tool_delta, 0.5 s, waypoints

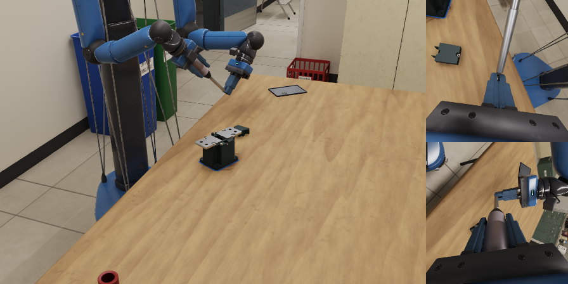R -47 518 1571, 59 71 39, 55 -70 46, 35. L 47 631 1650, -49 77 -42, -64 1 77, 3. Base. Camera 737, -1 46 89, 100 2 0

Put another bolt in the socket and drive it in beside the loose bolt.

R500501510500500500492 L501500500500501500502 B500500500
